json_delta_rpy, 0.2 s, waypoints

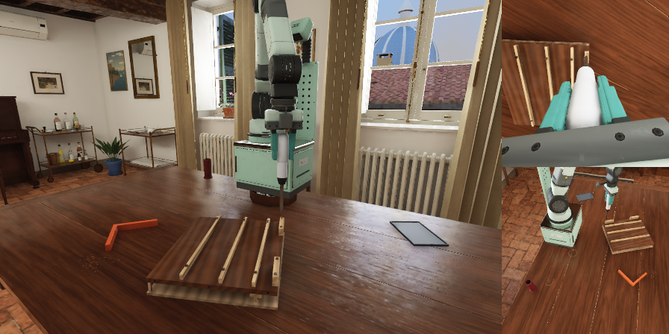R 274 186 254, -2 -1 -100, -62 79 0, 34. Camera 928 534 406, -80 -55 -24, -57 82 -1

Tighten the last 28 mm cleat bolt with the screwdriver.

{"arm": {"position": {"x": 0.0, "y": 0.0, "z": -2.0}, "grip": 0.00}}
